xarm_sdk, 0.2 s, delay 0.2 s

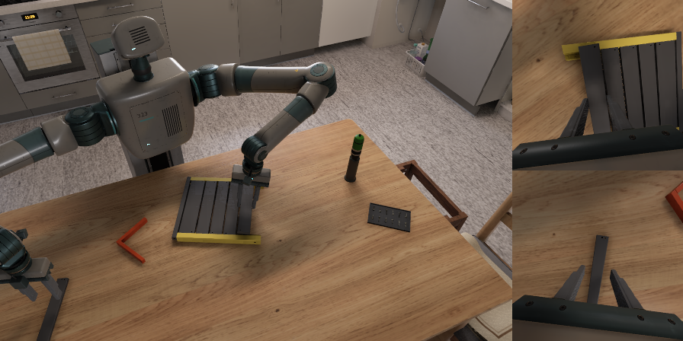R 433 -548 72, 0 0 -100, 50 86 0, 60. L 462 143 52, -4 -14 -99, -60 -79 14, 43. Base. Camera 1228 -305 1114, -59 38 -71, 56 83 -2
right.set_servo_cartesian([433.4, -547.6, 71.7, 179.9, -0.2, 149.9])
right.set_gripper_position(402)
left.set_servo_cartesian([461.6, 143.0, 51.6, 172.1, -3.1, -36.9])
left.set_gripper_position(288)
base.move(0.0, 0.0, 0.0)

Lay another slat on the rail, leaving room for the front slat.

right.set_servo_cartesian([433.6, -547.4, 71.5, 179.9, -0.1, 149.9])
left.set_servo_cartesian([458.4, 144.8, 49.9, 172.1, -3.1, -36.9])
left.set_gripper_position(223)
base.move(0.0, 0.1, 0.0)
